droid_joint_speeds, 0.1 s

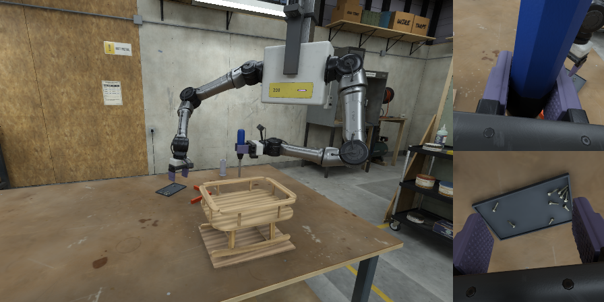R joints 42 64 -89 89 57 -50 135, 388 -458 100, 5 -9 -99, 100 -8 6, 78. L joints 24 16 -90 108 -64 -43 -93, 311 -147 285, 67 -74 0, -74 -67 0, 32. Torso joints 543. Base. Camera 1157 301 519, -83 -50 -25, -52 85 3

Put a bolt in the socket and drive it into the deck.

[-0.26, -0.01, 0.30, -0.94, 2.01, 0.76, -1.49, 0.23, 0.00, 0.00, 0.00, 0.00, 0.00, 0.00, 0.00, 0.79, 0.000, 0.000, 0.000, 0.00]
